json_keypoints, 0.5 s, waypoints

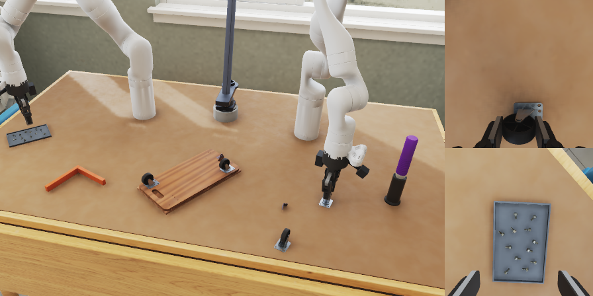R 306 -686 86, 0 0 -100, -71 -71 0, 85. L 426 416 46, 0 0 -100, 96 -28 0, 38. Camera 1430 303 868, -80 -18 -57, -22 98 0
{"right": {"points": [306.2, -685.6, 206.0, 343.3, -648.5, 85.9, 268.9, -723.2, 86.2]}, "left": {"points": [425.9, 415.4, 166.3, 453.8, 407.5, 46.3, 398.2, 423.6, 46.3]}}

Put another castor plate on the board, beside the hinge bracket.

{"right": {"points": [306.5, -685.4, 206.4, 343.5, -648.4, 86.3, 269.1, -723.0, 86.5]}, "left": {"points": [424.5, 409.6, 214.9, 446.3, 402.8, 95.0, 403.7, 417.3, 94.9]}}
